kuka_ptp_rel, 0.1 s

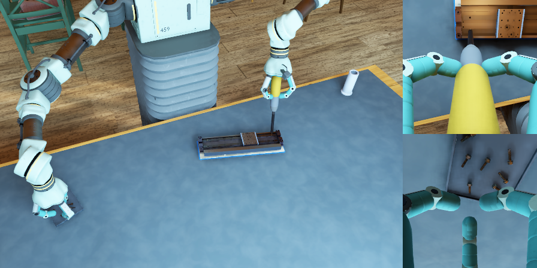R joints 65 52 -65 51 -135 101 50, 547 -537 40, 1 0 -100, -8 100 0, 25, tips 0 -20 133, 18 10 133, -18 10 133. L joints 116 56 -125 130 -122 73 -20, 441 249 173, 27 -8 -96, 24 -96 15, 24, tips 0 23 132, 17 -9 132, -16 -9 132. Torso joints 341. Base. Camera 1218 -331 986, -63 24 -73, 36 93 0

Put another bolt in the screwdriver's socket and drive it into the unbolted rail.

R: PTP_REL {A1 0.01, A2 -0.03, A3 0.00, A4 -0.07, A5 0.01, A6 -0.01, A7 -0.04}
R: GRIP(25.2)
L: PTP_REL {A1 0.00, A2 0.08, A3 -0.03, A4 0.12, A5 -0.08, A6 0.03, A7 0.04}
L: GRIP(9.4)
L: SET_index({index_x -0.9, index_y 0.3, index_z -1.0})
